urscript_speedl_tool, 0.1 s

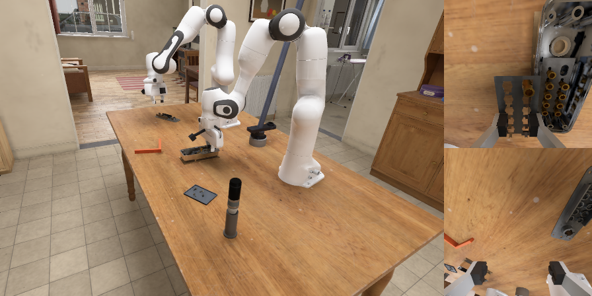R -371 475 1538, 13 96 -23, 32 18 93, 78. L -21 549 1086, 3 100 -6, -46 6 89, 25. Camera 630, 3 45 89, 100 -6 0

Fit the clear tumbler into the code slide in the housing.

speedl(in_tool([0.053, 0.194, 0.059, -0.26, 0.31, 0.27]), a=5) # right
rq_move(5) # right
speedl(in_tool([0.000, 0.000, 0.000, 0.00, 0.00, 0.00]), a=5) # left
rq_move(255) # left
